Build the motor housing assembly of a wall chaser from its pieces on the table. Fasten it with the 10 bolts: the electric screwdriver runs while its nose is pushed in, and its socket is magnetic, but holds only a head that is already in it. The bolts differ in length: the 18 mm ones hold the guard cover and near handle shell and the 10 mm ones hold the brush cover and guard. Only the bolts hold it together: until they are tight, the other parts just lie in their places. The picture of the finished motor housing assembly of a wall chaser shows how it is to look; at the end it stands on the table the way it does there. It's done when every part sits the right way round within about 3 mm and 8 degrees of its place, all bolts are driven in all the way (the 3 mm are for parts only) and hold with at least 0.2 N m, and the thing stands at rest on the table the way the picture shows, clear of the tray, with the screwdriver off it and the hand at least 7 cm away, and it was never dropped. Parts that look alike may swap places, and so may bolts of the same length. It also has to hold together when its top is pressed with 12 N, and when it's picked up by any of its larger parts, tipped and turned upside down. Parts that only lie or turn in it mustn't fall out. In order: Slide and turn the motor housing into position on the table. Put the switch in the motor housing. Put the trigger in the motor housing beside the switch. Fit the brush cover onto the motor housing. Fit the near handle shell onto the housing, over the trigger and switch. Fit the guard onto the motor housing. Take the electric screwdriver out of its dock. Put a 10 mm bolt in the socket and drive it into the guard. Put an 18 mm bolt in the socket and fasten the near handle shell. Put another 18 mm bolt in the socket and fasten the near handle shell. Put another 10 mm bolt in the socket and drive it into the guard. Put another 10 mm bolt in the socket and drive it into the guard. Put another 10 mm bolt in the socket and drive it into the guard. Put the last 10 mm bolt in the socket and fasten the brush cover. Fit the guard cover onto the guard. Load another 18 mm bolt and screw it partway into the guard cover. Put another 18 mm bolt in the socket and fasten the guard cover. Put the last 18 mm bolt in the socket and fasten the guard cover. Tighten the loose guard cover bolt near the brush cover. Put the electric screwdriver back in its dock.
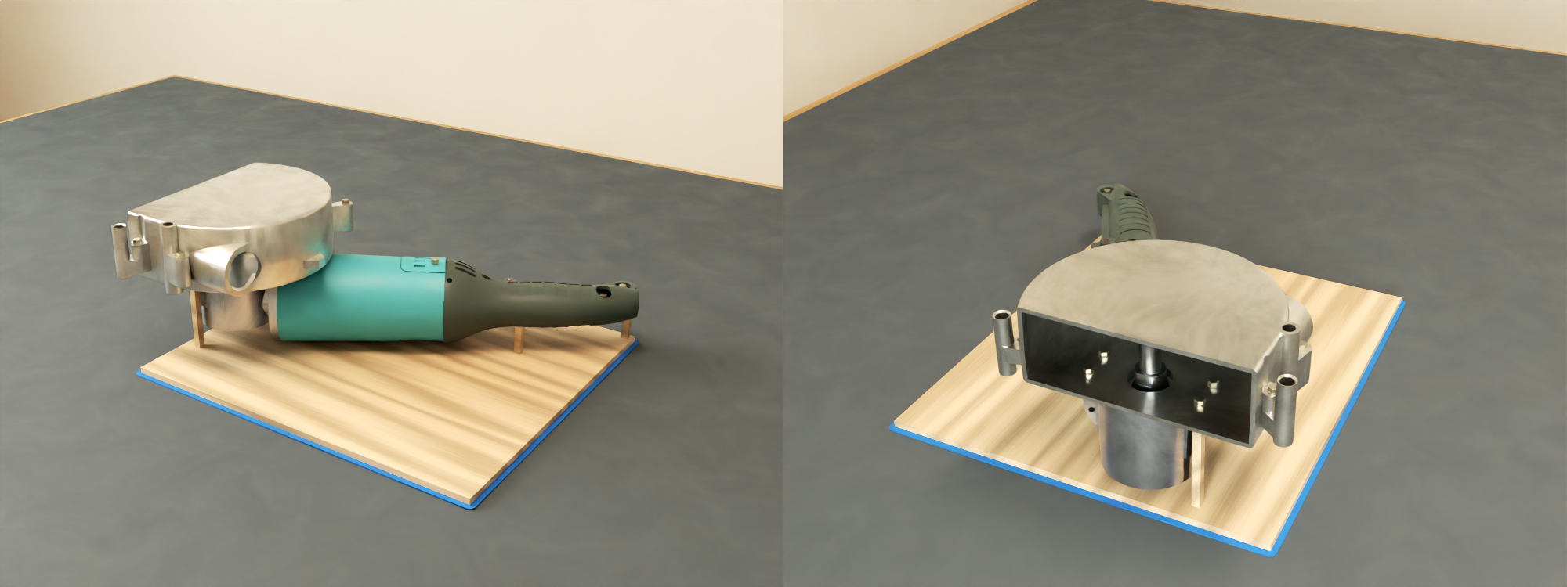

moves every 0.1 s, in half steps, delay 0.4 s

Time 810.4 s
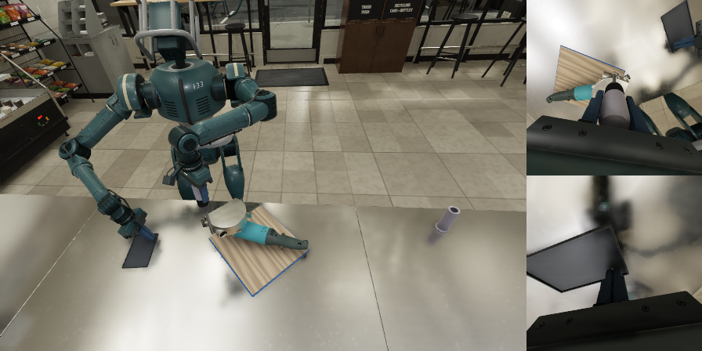C541 R376713400542591495511500599002e304640454 L443645389500600500427500568038e495596443

hold
hold
hold
hold
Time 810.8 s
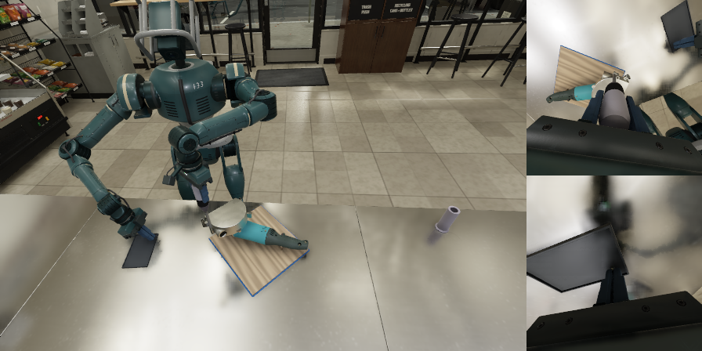C541 R376713400542591495511500599002e304640454 L443645389500600500427500568038e495596443

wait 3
L500498500
L502500499
L502504499
L501508502
L499508503
L501504502
L500502500
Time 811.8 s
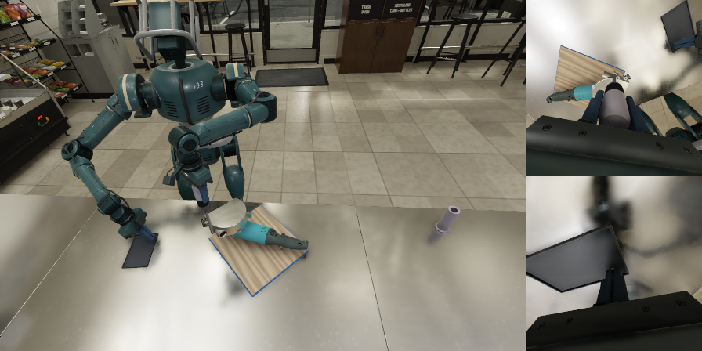C541 R376713400542591495511500599002e305642456 L443645389500600500427500568038e496597443

L500502500
hold
hold
L500502500
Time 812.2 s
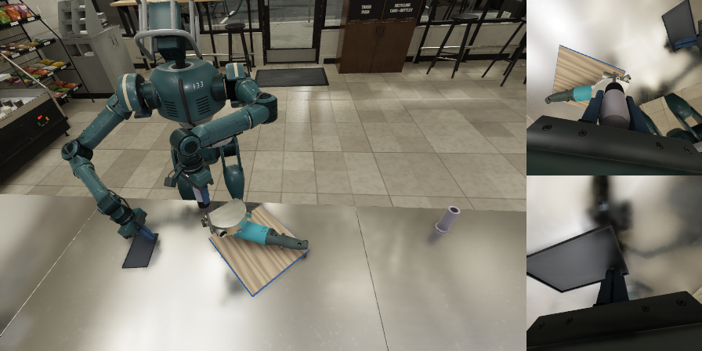C541 R376713400542591495511500599002e305642456 L443647390500600500427500568038e496598443

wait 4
L498500501
hold
L496500502
hold
hold
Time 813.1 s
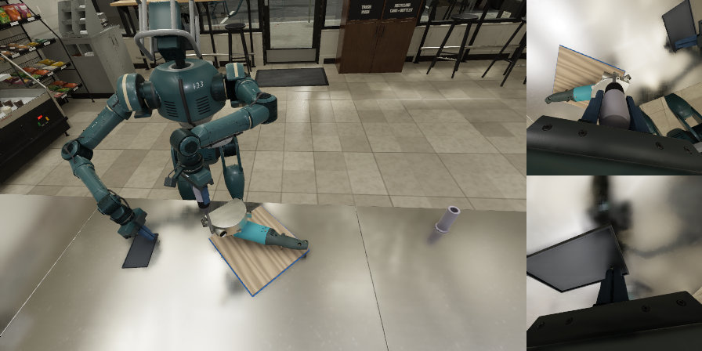C541 R376713400542591495511500599002e305642456 L443647390500600500427500568038e496598443

hold
L501498497
hold
hold
